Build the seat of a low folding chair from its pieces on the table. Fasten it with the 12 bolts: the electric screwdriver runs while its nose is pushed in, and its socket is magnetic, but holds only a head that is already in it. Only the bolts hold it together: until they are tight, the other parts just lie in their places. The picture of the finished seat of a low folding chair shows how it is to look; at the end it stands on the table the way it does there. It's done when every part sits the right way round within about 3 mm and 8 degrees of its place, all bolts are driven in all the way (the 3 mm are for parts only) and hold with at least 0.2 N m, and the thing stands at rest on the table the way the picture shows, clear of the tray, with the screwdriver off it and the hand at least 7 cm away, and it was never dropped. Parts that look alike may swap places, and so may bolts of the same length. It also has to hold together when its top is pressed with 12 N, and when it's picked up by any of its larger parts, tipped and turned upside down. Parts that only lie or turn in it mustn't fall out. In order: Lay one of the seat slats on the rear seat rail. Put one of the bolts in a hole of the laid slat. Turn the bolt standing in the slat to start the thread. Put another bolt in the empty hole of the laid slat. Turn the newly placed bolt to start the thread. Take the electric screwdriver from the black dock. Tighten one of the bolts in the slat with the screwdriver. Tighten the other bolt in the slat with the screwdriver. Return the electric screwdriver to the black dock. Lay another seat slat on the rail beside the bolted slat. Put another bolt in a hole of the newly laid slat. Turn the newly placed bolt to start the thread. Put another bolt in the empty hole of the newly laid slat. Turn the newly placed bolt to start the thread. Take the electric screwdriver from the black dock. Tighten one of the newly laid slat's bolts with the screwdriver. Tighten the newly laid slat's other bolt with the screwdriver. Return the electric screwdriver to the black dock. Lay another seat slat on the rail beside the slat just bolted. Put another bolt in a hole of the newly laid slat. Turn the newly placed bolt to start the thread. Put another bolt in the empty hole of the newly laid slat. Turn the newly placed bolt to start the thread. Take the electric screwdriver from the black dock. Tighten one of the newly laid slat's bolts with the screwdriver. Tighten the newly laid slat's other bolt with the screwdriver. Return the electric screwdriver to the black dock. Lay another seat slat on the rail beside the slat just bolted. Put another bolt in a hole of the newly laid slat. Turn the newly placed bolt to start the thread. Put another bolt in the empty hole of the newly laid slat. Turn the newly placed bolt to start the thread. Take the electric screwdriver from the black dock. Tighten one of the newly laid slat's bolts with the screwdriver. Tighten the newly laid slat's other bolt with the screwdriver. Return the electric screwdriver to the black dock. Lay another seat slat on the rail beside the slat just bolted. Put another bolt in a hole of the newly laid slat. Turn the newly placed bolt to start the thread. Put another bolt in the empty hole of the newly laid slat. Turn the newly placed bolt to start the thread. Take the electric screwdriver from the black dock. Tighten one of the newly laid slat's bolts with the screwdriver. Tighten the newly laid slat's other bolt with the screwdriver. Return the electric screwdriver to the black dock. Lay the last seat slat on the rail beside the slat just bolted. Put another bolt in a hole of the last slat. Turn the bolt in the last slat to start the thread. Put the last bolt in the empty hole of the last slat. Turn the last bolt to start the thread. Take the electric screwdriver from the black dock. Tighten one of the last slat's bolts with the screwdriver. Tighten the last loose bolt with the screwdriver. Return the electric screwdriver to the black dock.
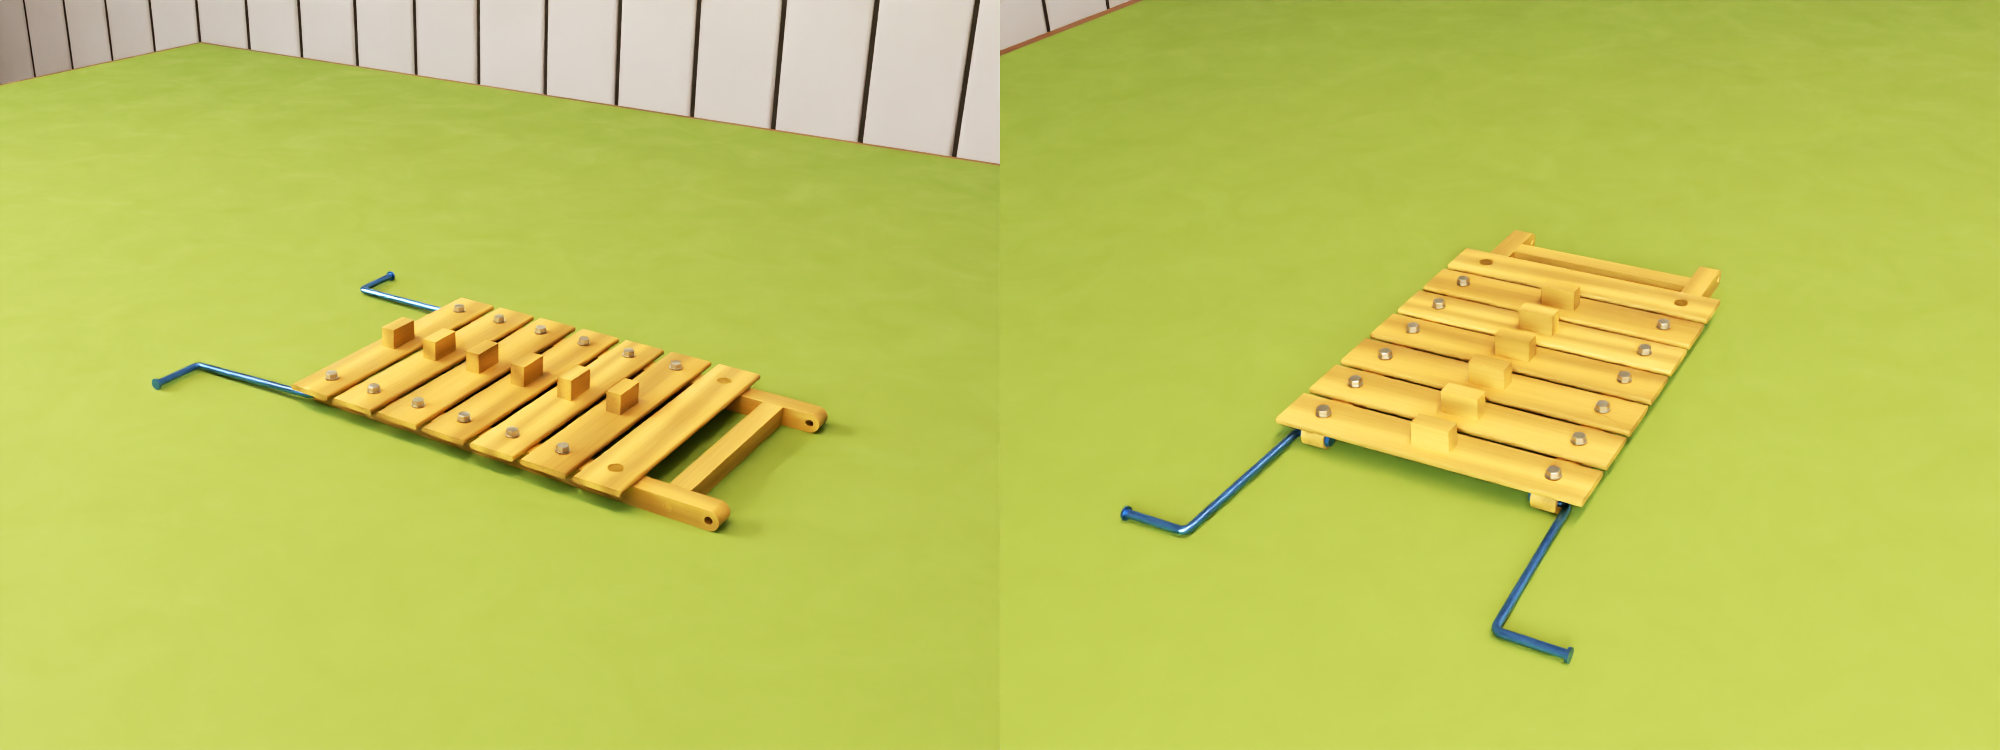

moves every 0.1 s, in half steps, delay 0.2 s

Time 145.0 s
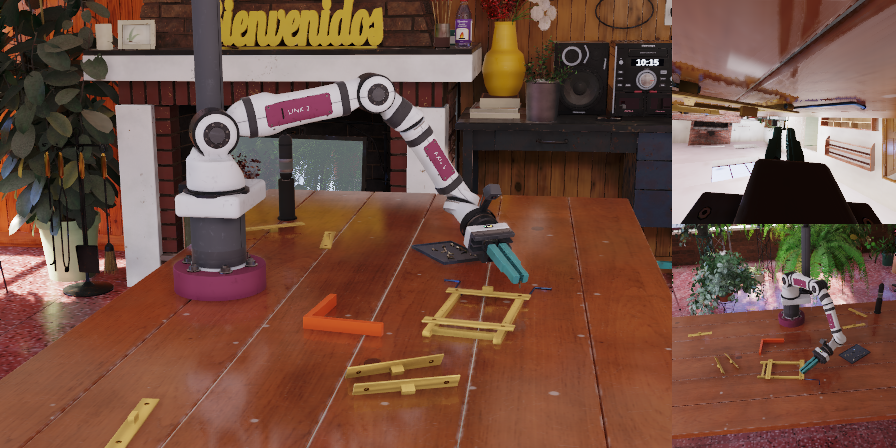C513 R580618639530536412595499532006

R500502500
hold
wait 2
R500500500500500502500
hold
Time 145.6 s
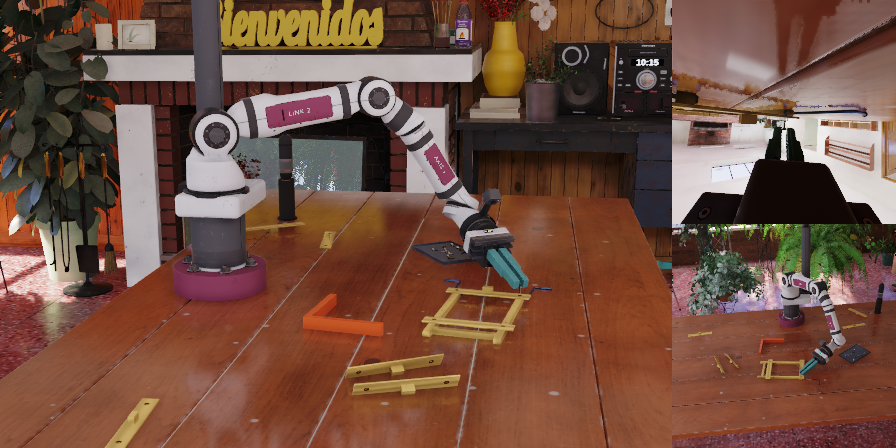C513 R580619639530536412595498532006

hold
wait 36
R500504500
R500508500
R500510500
